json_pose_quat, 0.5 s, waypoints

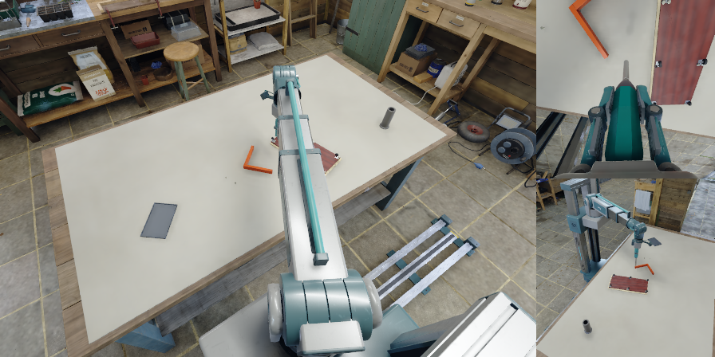R 632 -326 208, -3 1 -100, 26 -97 -2, 28. Base. Camera 18 130 902, 51 -33 -79, -54 -84 0
{"arm": {"position": [0.632, -0.326, 0.208], "rotation": [0.007, -0.991, -0.131, 0.015], "gripper": 0.028}, "base": [0.000, 0.000, 0.000]}

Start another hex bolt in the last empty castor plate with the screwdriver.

{"arm": {"position": [0.656, -0.134, 0.189], "rotation": [0.005, -0.991, -0.126, 0.032], "gripper": 0.000}}
